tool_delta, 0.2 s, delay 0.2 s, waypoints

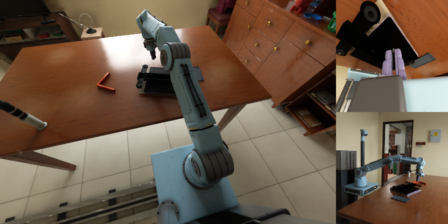R -93 489 727, 10 99 -6, 52 0 85, 6. Base. Camera 612, 0 84 54, 100 0 0

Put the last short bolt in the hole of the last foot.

R532480492492499437494 B500500500
